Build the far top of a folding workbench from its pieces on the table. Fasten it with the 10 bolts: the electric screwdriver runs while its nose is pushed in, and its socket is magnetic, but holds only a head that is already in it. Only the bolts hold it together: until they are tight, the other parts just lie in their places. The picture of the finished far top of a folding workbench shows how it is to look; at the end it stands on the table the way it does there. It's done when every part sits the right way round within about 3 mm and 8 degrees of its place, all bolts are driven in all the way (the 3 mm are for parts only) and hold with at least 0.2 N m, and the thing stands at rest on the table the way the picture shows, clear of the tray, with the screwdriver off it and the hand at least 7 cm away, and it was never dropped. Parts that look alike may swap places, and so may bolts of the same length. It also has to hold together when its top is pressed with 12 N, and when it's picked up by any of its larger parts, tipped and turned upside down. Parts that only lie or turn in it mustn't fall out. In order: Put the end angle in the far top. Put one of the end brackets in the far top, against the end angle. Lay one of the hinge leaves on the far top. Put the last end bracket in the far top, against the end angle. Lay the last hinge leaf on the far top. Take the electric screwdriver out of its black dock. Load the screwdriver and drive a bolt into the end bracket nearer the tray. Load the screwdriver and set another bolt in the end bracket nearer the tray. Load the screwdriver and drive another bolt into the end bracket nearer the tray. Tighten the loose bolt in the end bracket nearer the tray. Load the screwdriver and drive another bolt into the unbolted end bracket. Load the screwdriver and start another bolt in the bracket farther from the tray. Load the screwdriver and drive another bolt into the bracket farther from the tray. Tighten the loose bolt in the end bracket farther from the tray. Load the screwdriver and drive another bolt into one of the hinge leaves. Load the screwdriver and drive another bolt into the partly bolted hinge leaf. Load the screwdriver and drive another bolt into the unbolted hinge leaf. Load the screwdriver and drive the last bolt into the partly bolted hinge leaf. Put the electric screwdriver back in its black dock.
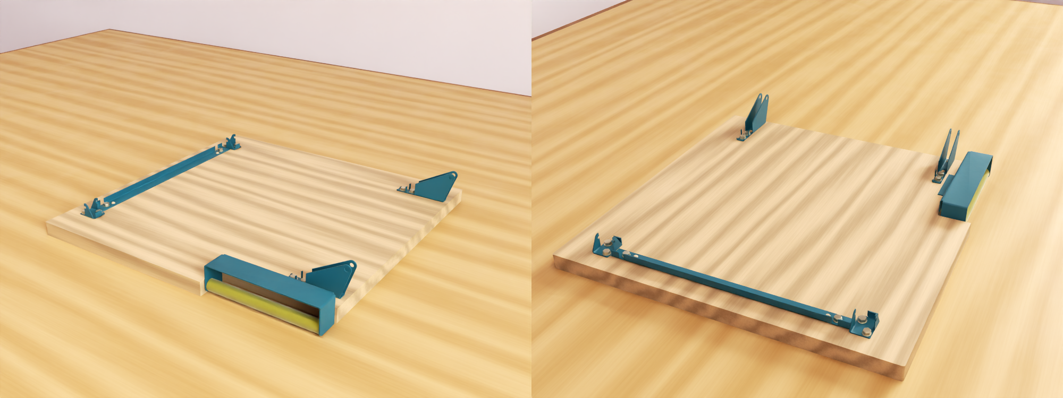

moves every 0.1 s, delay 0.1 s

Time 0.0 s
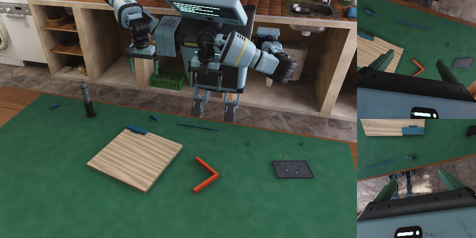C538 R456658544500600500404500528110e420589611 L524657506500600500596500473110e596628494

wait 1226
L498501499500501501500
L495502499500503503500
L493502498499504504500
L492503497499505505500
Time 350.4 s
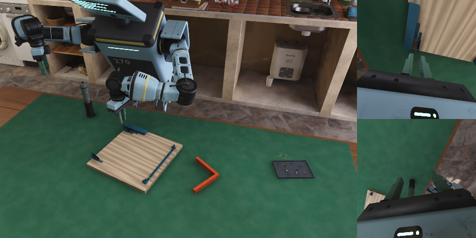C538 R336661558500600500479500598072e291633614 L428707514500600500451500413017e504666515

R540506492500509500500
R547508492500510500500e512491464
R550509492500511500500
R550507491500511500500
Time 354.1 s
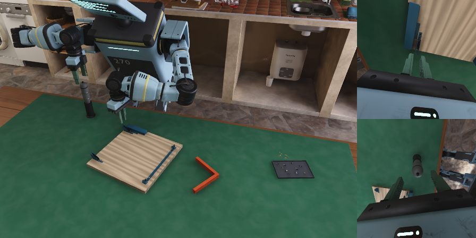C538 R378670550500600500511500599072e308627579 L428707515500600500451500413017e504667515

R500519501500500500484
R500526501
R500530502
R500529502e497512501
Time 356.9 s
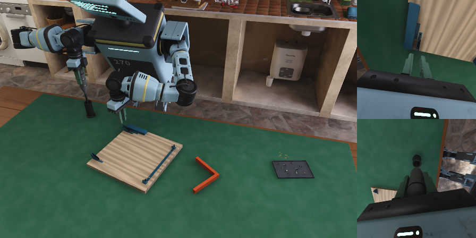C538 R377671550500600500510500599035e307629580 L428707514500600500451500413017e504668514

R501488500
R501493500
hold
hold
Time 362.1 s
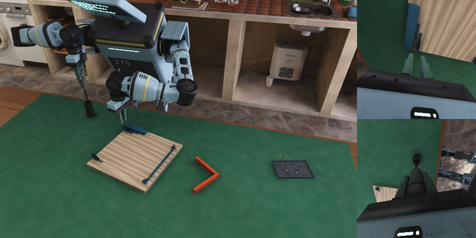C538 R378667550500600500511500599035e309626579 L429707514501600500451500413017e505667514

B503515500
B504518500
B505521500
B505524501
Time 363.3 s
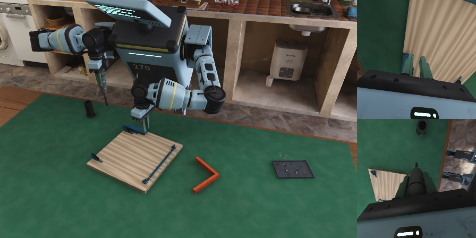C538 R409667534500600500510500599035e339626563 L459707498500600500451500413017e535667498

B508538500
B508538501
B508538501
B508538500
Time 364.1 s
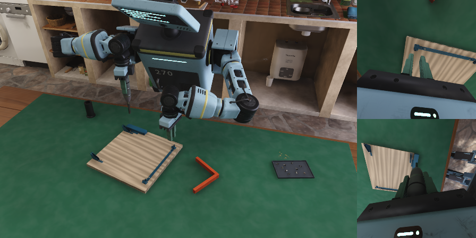C538 R439667517500600500510500599035e369626546 L490707482500600500451500413017e565667482

B507532501
B506530501
B506527500
B505525500
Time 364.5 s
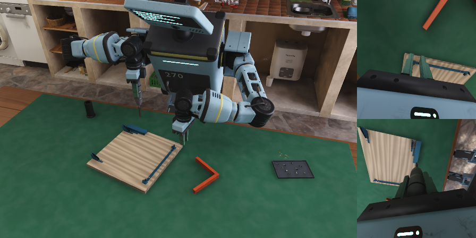C538 R452667510500600500510500600035e382626539 L503707475500600500452500413017e579667476

B505522500
B504519500
B504517500
B503514501
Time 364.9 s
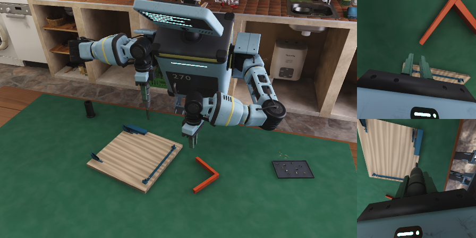C538 R462667505500600500510500600035e391626534 L512707470500600500451500413017e588667471

B502510501
B501507500
hold
hold
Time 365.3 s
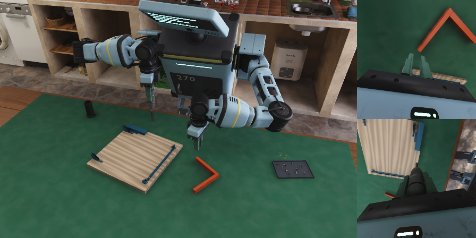C538 R466667503500600500510500600035e396626532 L517707468500600500452500412017e592667469

hold
hold
hold
hold
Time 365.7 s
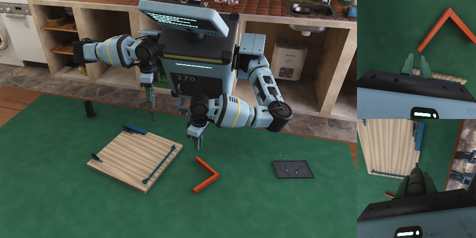C538 R466667503500600500510500600035e396626532 L517707468500600500452500413017e592667469

hold
hold
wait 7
L500500500500500500491
R502498496500498500500 L500497500
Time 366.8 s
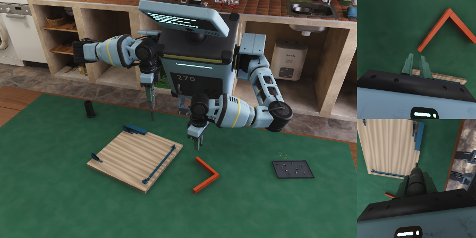C538 R466667503500600500510500600035e396626532 L517707468500600500452500413013e592667469

R505498491500496500500 L501493500e502490498
R510498482500493500500 L507493500e509484497
R514498474500490500500 L515495499500501500500
R518498466500486500500 L526497498500502500500
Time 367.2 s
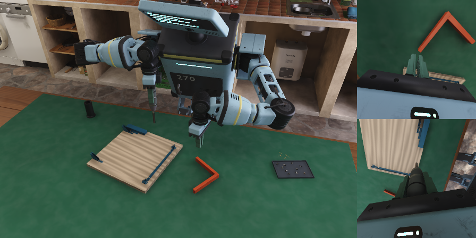C538 R469667497500600500501500600035e399626529 L519705468501600500451500413006e594664468

R522498460499484500500 L536498497500503500500
R523497457499483500500 L544500497500504500500
R522495456500482500500 L548501496500504500500
R521497458500483500500 L549503496500504500500
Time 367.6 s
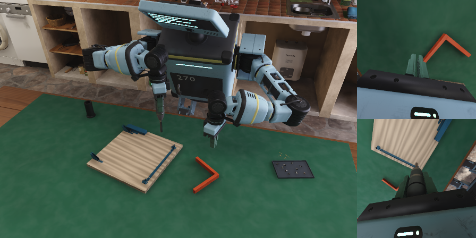C538 R480665477500600501473499596035e415627514 L539704466500600500446500416006e614662473

R521499462499485500500e532497482 L548503496500504500500e546492523
R517498468499487500500 L548502497500504500500
R514497475499489500500 L550502498500504500500
R510498482499493500500 L549503497500503500500
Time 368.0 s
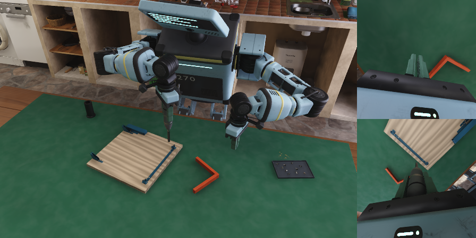C538 R487665464499600501456499590035e425627509 L558705465500600499442499419006e630659482

R506498488499496500500 L548503494500503499500
L549503494500504499500
R500498499 L550504495500504500500
R500498500500500500500 L551503496500504500500
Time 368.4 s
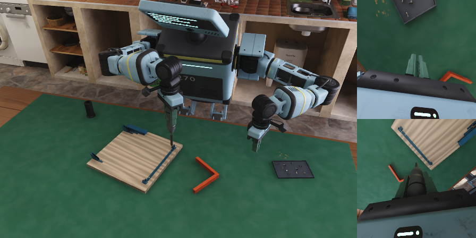C538 R489665460499600500451500587035e430626506 L580707463500600499437500422006e646655496

L549502497500504500500
L548502497500504500500
L547502496500504500500
L547502496500503500500
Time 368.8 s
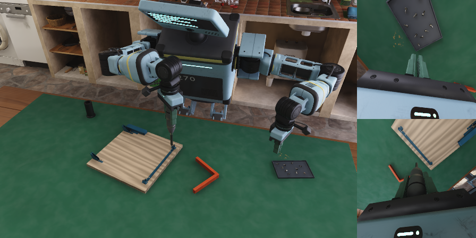C538 R489665459499600500451500587035e430626506 L602708462500600500432500426006e657649513

L545503496500503500500
L539506497500503499500
L531509498500503499500
L519513499
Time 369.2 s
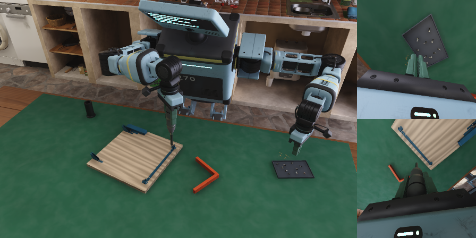C538 R489665460499600500451500587035e430626506 L620710460500600500429500430006e661643523

L510515499
L504513500
L501509500
hold
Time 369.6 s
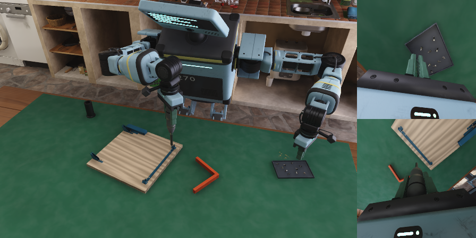C538 R489665459499600500451500587035e430626506 L624716460501600500428500430006e662643525

hold
L500500501
hold
hold
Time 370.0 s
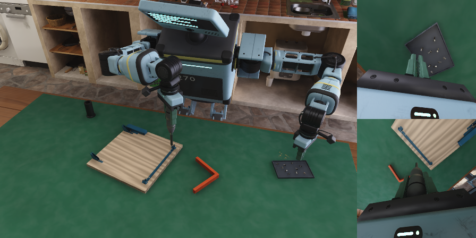C538 R489665459499600500451500587035e430626506 L624717460501600500428500430006e661643525

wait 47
L500501499
L499502498
L498505497500499500500
L498507495
L498510495500499500500
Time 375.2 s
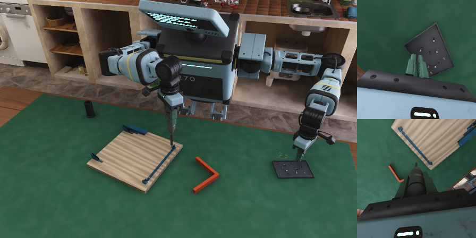C538 R489665460499600500451500587035e430626506 L624718459501600500429500430006e661643524

L498511496
L499509497500499500500
L499506498
L499504499
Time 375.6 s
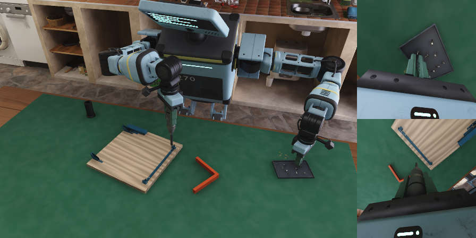C538 R489665459499600500451500587035e430626506 L623722457501600500430500429006e660645521

L500503500
L501502500
L501502500
hold
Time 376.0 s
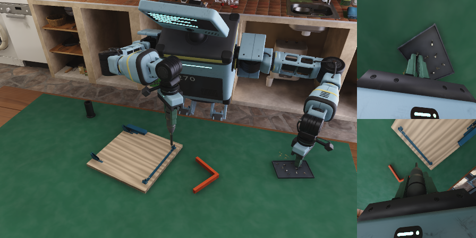C538 R489665459499600500451500587035e430626506 L623723457501600500430500429006e660646520

hold
hold
L500500500499500500494
hold
hold
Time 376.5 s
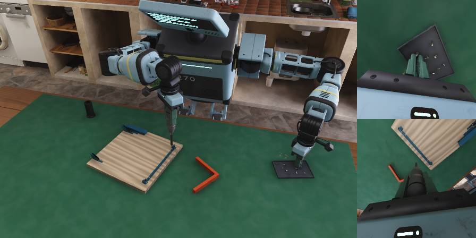C538 R489665459499600500451500587035e430626506 L623724457501600500430500429006e660646521

hold
hold
hold
hold
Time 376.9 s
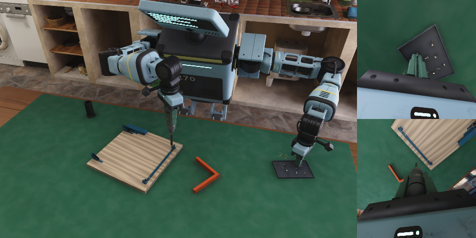C538 R489665460499600500451500587035e430626506 L623724457501600499430500429002e660646521

hold
hold
L500496500
L499492500
L499486500
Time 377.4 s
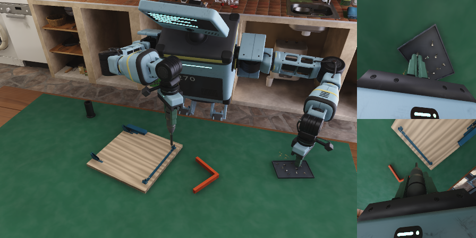C538 R489665459499600500451500587035e430626506 L623723457501600499430500429002e660646521

L500483500
L500486500
L500491500
hold
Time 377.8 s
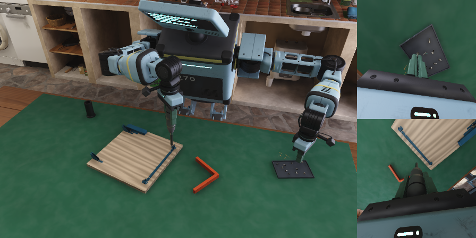C538 R489665460499600500451500587035e430626506 L623717457501600499430500429002e661644522

L500499500
hold
hold
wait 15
Le500504500
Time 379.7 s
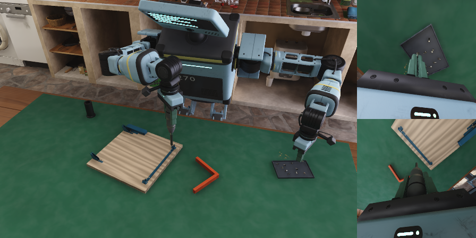C538 R489665459499600500451500587035e430626506 L623716457501600499430500429002e661644522

hold
hold
hold
hold
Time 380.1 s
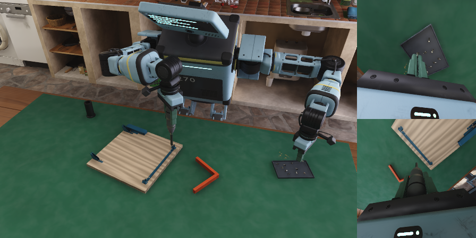C538 R489665459499600500451500587035e430627506 L623716457501600499430500429002e661645522

Le500505500
Re500497500
Le500504501
Re499496501
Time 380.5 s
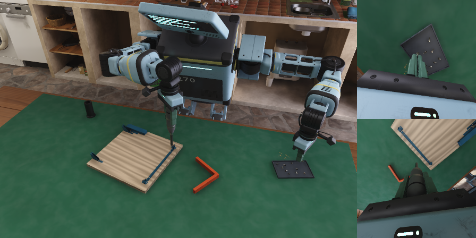C538 R489664459499600500451500587035e431627506 L623715457501600499430500429002e661645522

Le500506500
Re500495501
Le500506501
Re500496501
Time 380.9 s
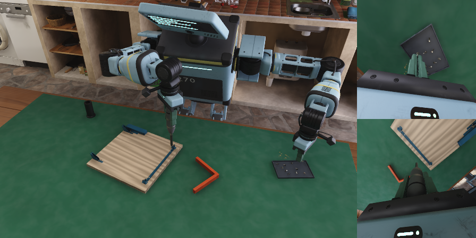C538 R489664459499600500451500587035e430627506 L623715457500600499430500429002e661647522

Le500507501
Re499496500
Le500506500
Re499495500
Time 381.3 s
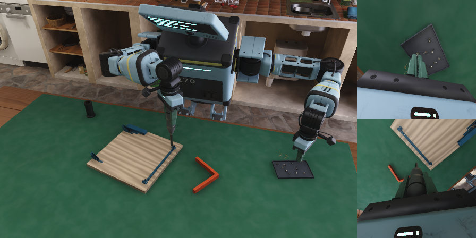C538 R489664459499600500451500587035e431627506 L623715457501600499430500429002e661648523

Le500507501
Re499496500
Le500506501
Re499495500
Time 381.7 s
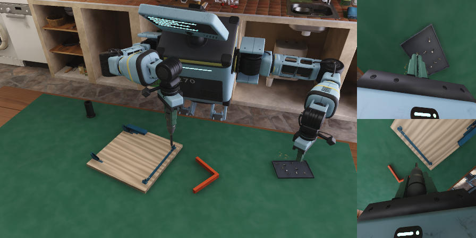C538 R489664459499600500451500587035e431628506 L623715457500600499430500429002e661649523

L500501501501500500500e499504500
Re499495500
Le500504501
hold
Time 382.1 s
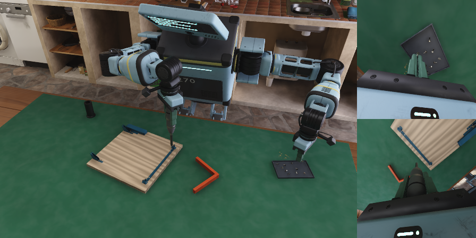C538 R489664459499600500451500587035e431627506 L623715457500600500430500429002e661649522

L501497502
R501496499e501493502 L499490500
R500500500 L494489501500503502500
L488488501501507504500
